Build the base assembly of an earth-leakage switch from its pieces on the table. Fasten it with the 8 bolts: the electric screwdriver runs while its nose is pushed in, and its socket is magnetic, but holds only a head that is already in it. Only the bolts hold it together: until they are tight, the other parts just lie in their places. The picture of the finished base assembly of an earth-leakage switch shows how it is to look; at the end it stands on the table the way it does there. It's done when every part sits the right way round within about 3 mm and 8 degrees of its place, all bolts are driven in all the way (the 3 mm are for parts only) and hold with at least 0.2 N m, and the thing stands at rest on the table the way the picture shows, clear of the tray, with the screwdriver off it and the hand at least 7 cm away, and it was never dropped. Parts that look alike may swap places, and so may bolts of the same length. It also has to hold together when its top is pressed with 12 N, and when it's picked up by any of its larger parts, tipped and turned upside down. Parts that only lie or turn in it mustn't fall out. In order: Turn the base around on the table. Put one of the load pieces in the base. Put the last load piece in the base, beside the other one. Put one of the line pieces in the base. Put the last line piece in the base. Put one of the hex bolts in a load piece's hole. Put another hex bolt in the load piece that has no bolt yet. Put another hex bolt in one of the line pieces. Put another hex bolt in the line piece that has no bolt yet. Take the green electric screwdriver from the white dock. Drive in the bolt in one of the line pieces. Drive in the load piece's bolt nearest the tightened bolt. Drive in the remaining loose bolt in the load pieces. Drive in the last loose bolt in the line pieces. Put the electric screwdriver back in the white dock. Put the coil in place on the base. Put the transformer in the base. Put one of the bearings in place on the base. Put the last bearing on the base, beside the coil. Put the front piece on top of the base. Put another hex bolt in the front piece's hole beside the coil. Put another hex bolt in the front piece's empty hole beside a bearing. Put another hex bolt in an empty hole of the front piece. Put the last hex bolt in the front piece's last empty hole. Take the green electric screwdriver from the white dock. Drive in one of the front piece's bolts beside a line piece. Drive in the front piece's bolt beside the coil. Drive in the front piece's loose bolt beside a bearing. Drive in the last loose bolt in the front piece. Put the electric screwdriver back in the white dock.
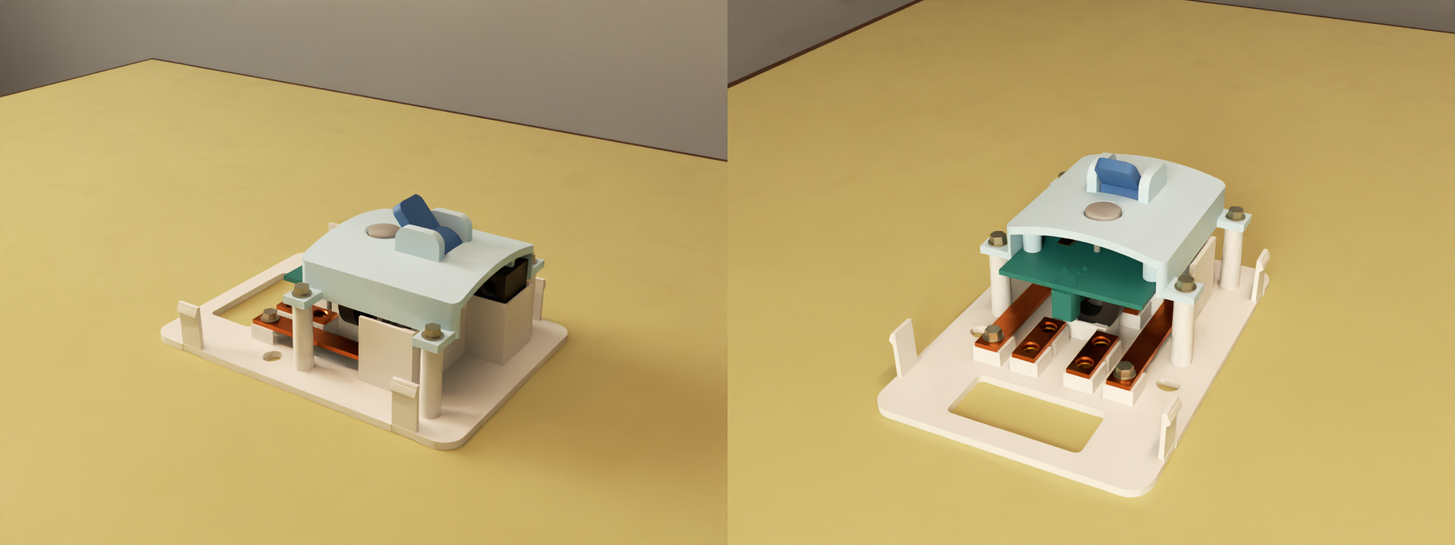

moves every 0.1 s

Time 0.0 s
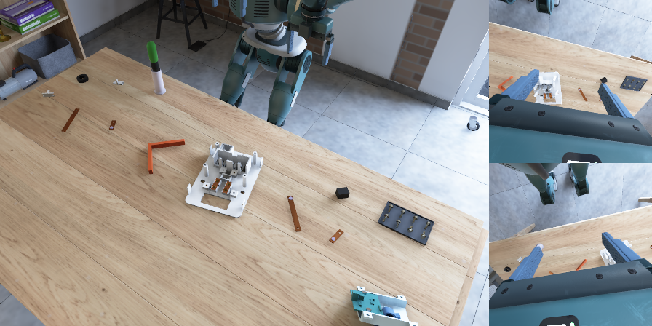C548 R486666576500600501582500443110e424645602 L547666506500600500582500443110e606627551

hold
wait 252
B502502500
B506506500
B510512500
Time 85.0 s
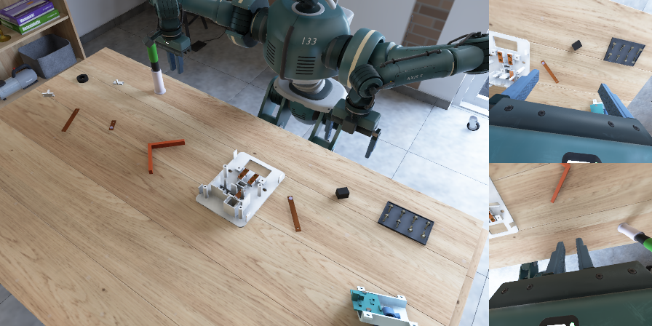C548 R442693526501600500418500557022e424660595 L570692439500600500583500444110e642633461

B500464500
B500465500
B500467500
B500470500
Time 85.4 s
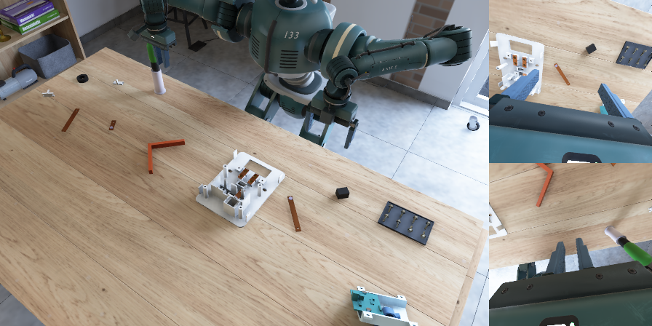C548 R430693535501600500418501557022e412660603 L558692447500600500583500444110e629633469

B500472501
B500474501
B500477500
B500481500
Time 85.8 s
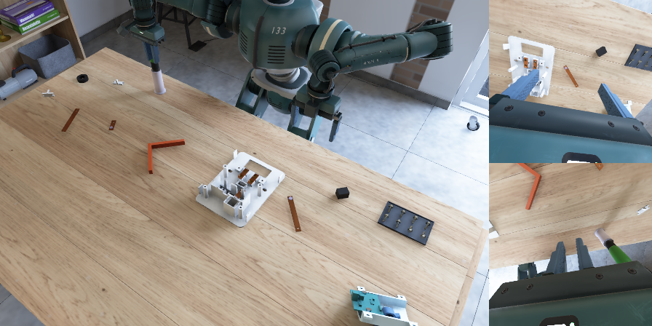C548 R420693541501600500417501556022e402660609 L549692453500600500583500444110e620633476

B500484500
B500487500
B500490500
B500493500
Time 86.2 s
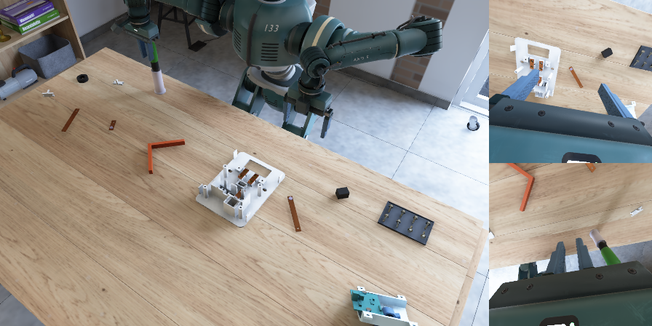C548 R416693544501600500417501556022e398660613 L544692457500600500583500444110e615633479

hold
hold
hold
hold
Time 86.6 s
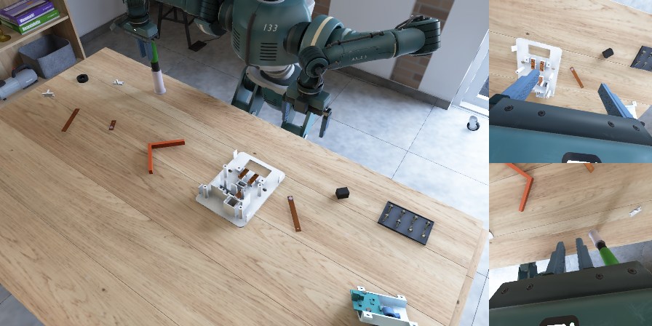C548 R415693544501600500417500556022e397660613 L543692457500600500583500444110e615633479

hold
hold
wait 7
R500500500500500500507
R498503499500499500500
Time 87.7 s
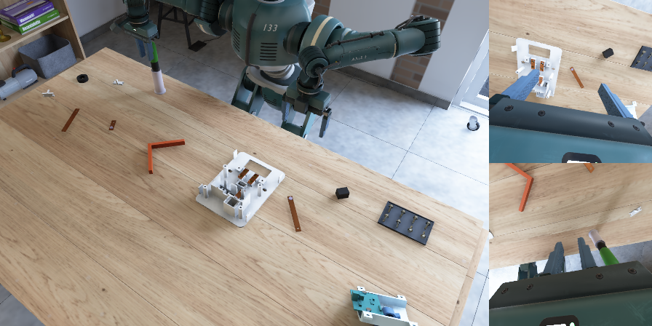C548 R415693544501600500417500556029e397660613 L543692457500600500583500444110e615633479

R495507498500498500500
R489514497500496500500
R484520496500494500500
R478527493500491500500
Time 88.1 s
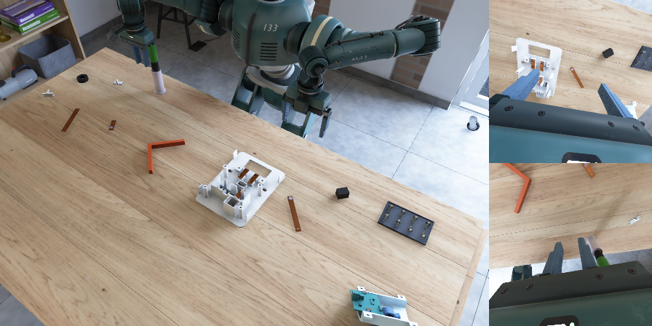C548 R410700542501600500414501550029e397662614 L543692457500600500583500444110e615633479

R474533492500489500500
R471537491500488500500
R470537491499488500500
R470537491499488500500
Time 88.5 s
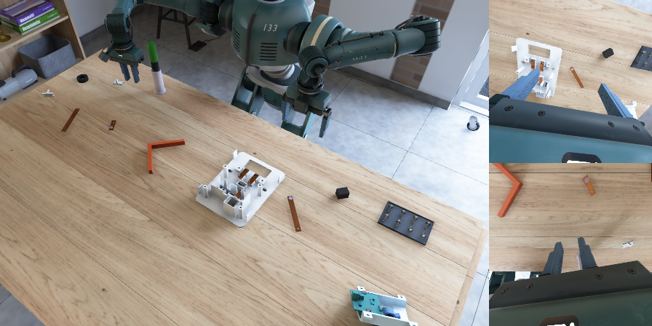C548 R398715539501600500406501535029e396666613 L543692457500600500583500444110e615633479

R470537491500487501500
R470537490500487501500
R470537489499488501500
R471537490499488500500e496504485
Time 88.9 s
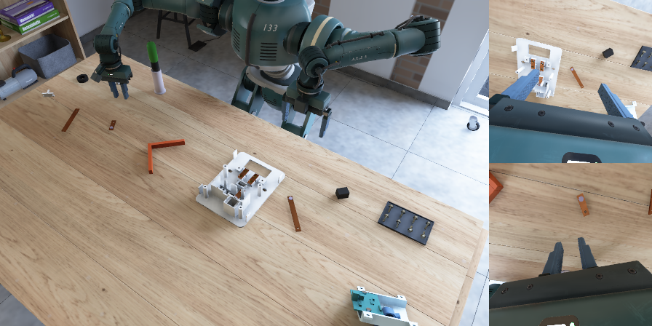C548 R385731534501600500401501517029e395669609 L543692457500600500583500444110e615633479

R472535490499488500500
R476530492500490501500
R480525493500492501500
R486517495499494500500
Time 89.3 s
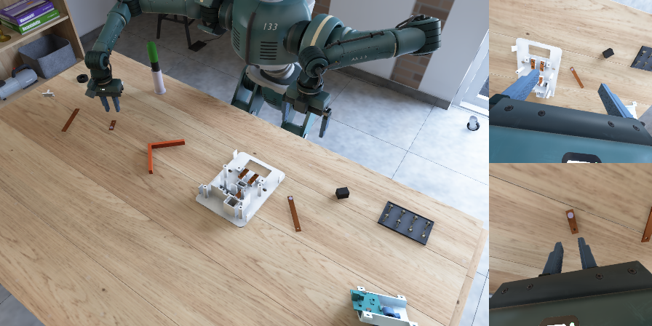C548 R375743531501600501400501503029e394672602 L543692457500600500583500444110e615633479

R491511497499496500500
hold
R499501499
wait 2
R500500500
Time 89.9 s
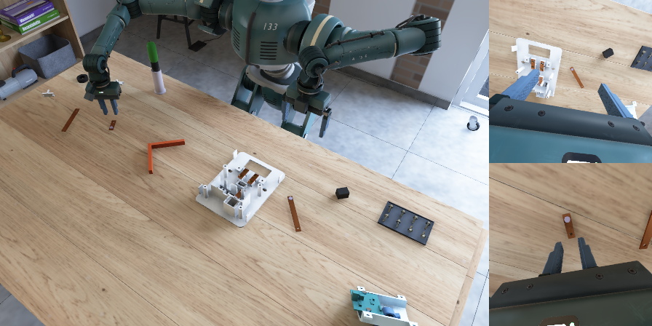C548 R374745530501600500400501501029e394673601 L543692457500600500583500444110e615632479

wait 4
R500503500
R499506499
R499511499
R499515498501499500500
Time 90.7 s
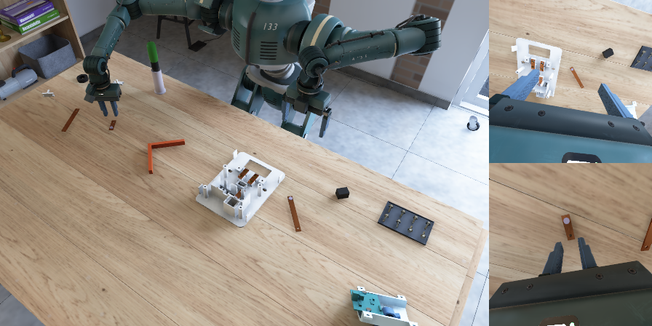C548 R373747530501600500400501501029e394673600 L543692457500600500583500444110e615632479

R499516499
R499514499
R500512500
R501511500
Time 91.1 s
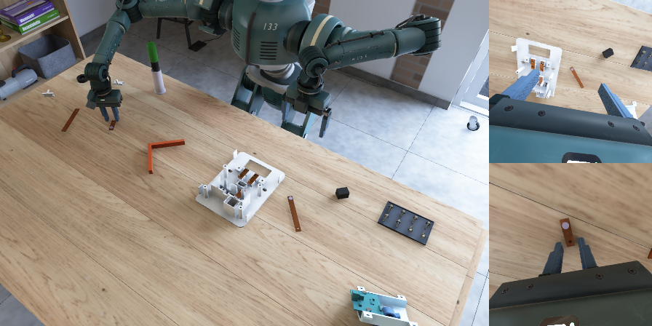C548 R373753530501600501400501500029e394675598 L543692457500600500583500444110e615632479

R500508500
R500505500
hold
hold
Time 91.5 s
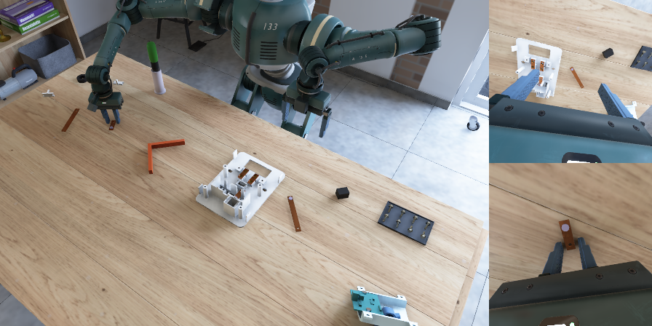C548 R373756530501600501400501500029e394676597 L543692457500600500583500444110e615632479

R500501500500500499471
hold
hold
R501501500500500500500
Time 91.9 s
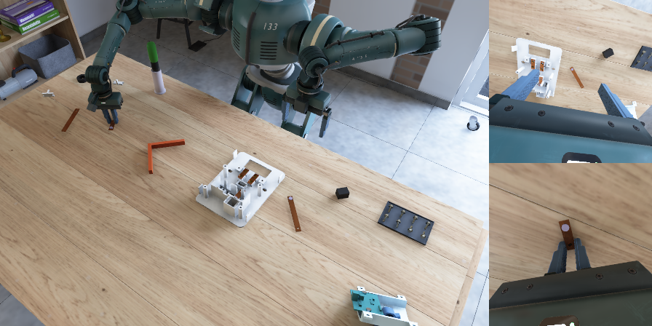C548 R373756530501600501400501500016e394676597 L543692457500600500583500444110e615632479

hold
hold
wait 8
R501499500
R501497500
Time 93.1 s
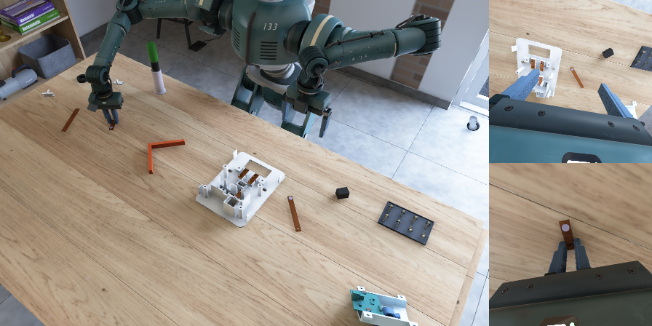C548 R374756530501600501400501500016e394676597 L543692457500600500583500444110e615632479

R499492500
R499485500
R499480500
R500479499
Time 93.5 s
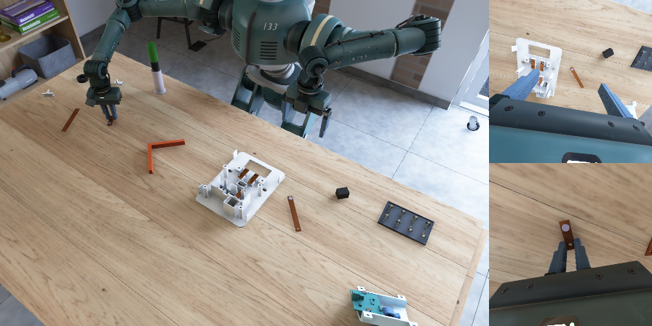C548 R373749530501600500400501500016e394675599 L543692457500600500583500444110e615632479

R500483500
R500488500
R500493500
R500497500
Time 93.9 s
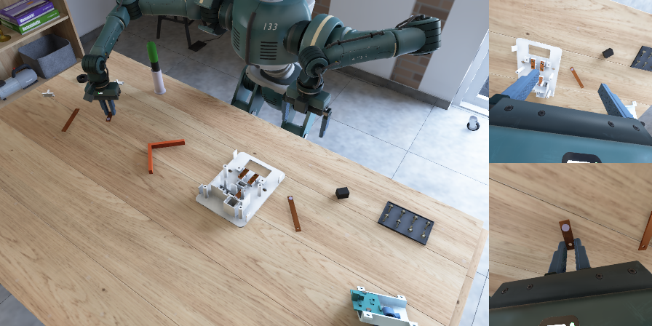C548 R373745530501600501400501500016e394673600 L543692457500600500583500444110e615632479

hold
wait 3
B500502500
B500507500
B500515500
